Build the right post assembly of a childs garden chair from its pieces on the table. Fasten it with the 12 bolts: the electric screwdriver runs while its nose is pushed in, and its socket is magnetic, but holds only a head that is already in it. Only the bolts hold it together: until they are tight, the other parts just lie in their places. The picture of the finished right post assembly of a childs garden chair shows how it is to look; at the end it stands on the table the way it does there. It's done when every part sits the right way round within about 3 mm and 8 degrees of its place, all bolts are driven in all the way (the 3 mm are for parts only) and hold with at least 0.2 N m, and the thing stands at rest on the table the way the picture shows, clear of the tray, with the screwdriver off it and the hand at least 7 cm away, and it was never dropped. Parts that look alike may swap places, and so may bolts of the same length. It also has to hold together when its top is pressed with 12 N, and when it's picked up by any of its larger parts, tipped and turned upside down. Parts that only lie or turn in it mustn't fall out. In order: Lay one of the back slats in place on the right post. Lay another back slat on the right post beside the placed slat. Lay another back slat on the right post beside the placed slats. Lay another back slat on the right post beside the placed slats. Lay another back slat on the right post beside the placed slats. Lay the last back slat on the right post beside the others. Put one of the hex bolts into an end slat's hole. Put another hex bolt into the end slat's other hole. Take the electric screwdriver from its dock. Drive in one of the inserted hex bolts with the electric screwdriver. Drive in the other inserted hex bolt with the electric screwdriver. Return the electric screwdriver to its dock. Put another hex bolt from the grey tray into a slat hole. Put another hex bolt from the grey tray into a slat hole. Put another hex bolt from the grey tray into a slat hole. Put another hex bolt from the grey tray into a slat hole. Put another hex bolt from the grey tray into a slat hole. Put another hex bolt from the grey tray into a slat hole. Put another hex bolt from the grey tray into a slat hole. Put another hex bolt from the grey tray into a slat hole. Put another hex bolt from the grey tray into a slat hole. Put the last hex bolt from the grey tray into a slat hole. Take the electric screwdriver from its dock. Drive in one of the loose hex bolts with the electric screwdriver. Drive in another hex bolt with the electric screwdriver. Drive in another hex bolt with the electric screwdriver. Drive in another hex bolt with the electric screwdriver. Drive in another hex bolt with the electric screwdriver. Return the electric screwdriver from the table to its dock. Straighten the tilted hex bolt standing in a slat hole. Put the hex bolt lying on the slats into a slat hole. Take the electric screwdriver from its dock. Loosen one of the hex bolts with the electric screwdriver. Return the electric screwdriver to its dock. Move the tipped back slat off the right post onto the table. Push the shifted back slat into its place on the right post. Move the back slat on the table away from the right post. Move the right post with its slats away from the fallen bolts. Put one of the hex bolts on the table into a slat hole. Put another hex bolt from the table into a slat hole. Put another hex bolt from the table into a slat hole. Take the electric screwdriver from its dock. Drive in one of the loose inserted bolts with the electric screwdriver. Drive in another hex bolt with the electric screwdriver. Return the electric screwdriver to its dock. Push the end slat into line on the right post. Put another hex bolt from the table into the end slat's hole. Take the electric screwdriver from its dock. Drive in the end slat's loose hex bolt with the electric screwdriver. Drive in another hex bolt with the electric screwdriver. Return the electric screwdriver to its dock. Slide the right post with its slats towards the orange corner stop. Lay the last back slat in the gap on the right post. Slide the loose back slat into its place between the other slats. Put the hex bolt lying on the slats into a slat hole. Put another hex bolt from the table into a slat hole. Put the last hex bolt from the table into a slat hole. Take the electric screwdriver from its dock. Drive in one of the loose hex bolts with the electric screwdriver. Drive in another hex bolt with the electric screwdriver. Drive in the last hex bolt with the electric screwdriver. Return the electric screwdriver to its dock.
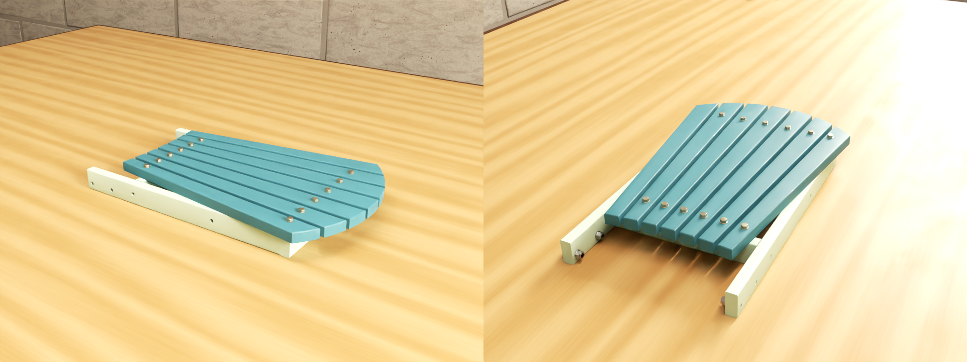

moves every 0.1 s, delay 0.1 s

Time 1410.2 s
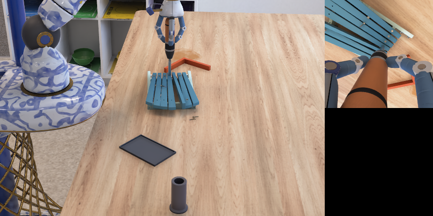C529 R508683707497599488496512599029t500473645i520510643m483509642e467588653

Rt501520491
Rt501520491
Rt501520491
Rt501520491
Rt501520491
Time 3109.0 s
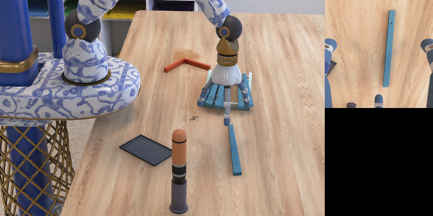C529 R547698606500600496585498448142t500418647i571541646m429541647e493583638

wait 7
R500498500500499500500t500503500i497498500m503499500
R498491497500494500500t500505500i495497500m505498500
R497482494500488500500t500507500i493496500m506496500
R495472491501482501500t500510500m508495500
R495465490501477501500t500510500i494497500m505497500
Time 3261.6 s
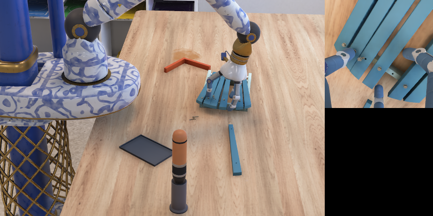C529 R553717659474596505595527483089t500447646i545526647m454526647e510601645

R500500500
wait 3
Rt500503500i499499499m501499499
Ri497498500m503498500
Rt500507499i492496499m508496499
Rt500508499i490495499m510495499
Rt500501500i499499500m501500500
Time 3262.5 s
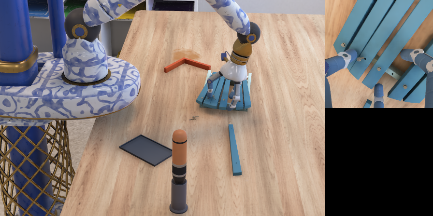C529 R553717659474596505595527483078t500453646i540523646m459523646e510602645

Rt500499501i502501501m498501501
Rt500500501i500500501m500499501
Rt500505500i494496499m507496499
Rt500508499i489494498m511494498
Rt500502500i501500500m499501500
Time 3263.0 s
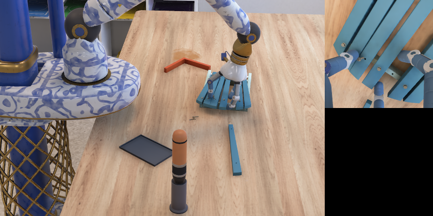C529 R553717659474596505595527483068t500454647i535520646m466521646e510602645

Ri501500501m499499501
Rt500503500i503501501m497500501
Rt500501500i500499500m500499500
Rt500504499i496497499m504497499
Rt500507499i491494498m509494498
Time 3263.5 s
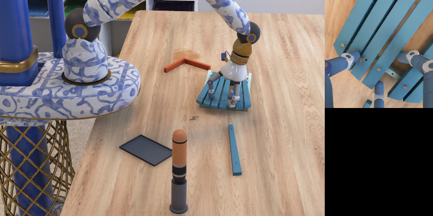C529 R553717659474596505595527484068t500456647i535521646m465521647e510602645

hold
Rt500508499i492495499m508494499
Rt500501500i504501501m496501501
Ri502499501m498499501
Rt500503500i503500500m497499500
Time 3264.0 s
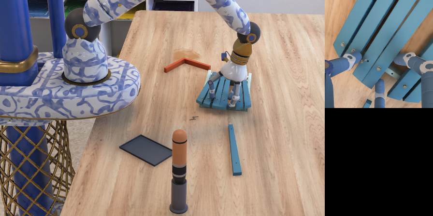C529 R553717659474596505595526483061t500459646i531520646m469520646e510602645

Rt500504500i502499500
Rt500505500m498498500
Rt500505500i502498501m497498501
Ri502498501
Rt500505499m498497500
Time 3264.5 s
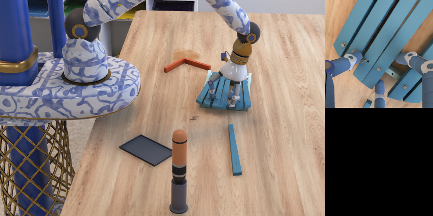C529 R553717659474596505595527483062t500460647i533520647m467521647e510602645

hold
Rt500506499i502497500m499496500
hold
Rt500506499i501497500
Rm499496500
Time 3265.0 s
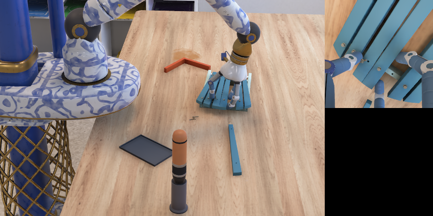C529 R553717659474596505595526483062t500460647i533520647m467520647e510602645

Rt500507499i501497500
Rt500507498i501496499m499495499
hold
Rt500508498
Rm499495500
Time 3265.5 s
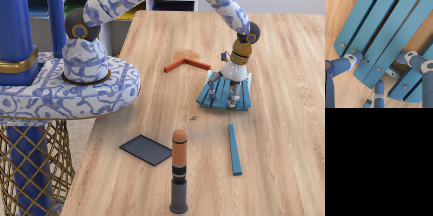C529 R553717659474596505595526483062t500460647i533520646m467520646e510602645

hold
Rt500509498i500496500m499494500
hold
Ri500495500
Rm499494500
Rt500510498
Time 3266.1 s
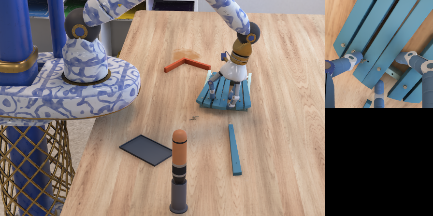C529 R553717659474596505595526484062t500461647i533520646m467520647e510602645

Ri500495500
Rm500493500
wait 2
Rt500511497
hold
Rm500493499
Ri500494500
Rm500493499
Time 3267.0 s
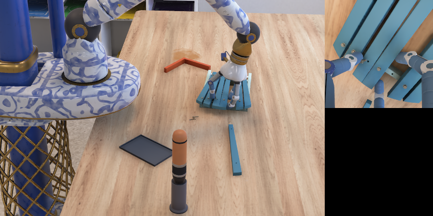C529 R553717659474597505595526484061t500462646i533519647m467520647e510602645

hold
hold
Rm500492499
Rt500511498i500495499
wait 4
Ri499494499
Rt500510497
hold
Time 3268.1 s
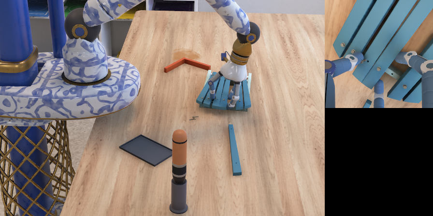C529 R553717659474597505595526484060t500462647i533519646m467519647e510602645

hold
hold
hold
hold
hold
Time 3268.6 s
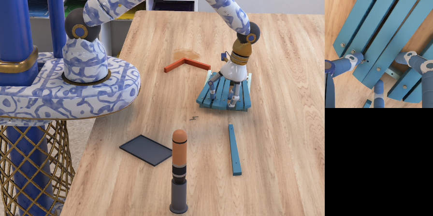C529 R553717659474597505595526484060t500462647i533519646m467519647e510602645

hold
hold
hold
hold
hold
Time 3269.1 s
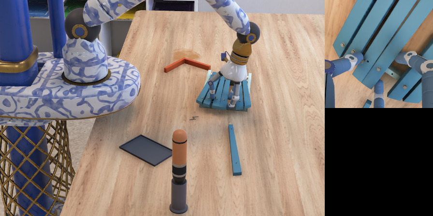C529 R553717659474597505595526484060t500462647i533519646m467519647e510602645

Ri500494500
hold
hold
Rt500511497
Rm501492498
hold
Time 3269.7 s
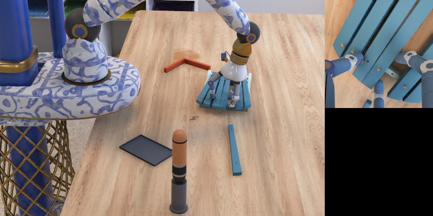C529 R553717659474597505595526484060t500462647i533519647m467519647e510602645

Rt500508498i498495499m501493499
Rt500505499i496497499m503496500
Rt500509498i490494497m510494498
Rt500514496i483490494m517490495
Rt500517495i481488493m519488493
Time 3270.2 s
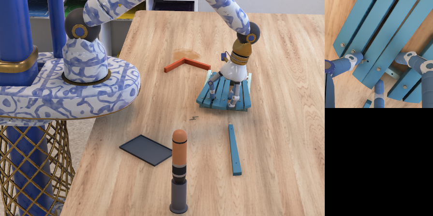C529 R553717659474596505595526484057t500462647i529519646m470519646e510602645

Rt500502500i505499501m496499501
Rt500502500i509501502m491501502
Rt500503500i511501503m489501503
Ri509499502m491499502
Rt500505499i506498501m494497501
